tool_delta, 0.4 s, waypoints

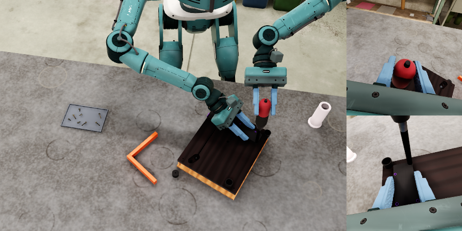R 249 1005 583, 72 52 -45, -53 0 -85, 38. L 258 817 540, -4 44 -90, -99 10 9, 34. Base. Camera 1830, 0 84 54, 100 0 0

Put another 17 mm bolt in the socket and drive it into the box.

R499501502500500500482 L499502501500500502476 B500500500
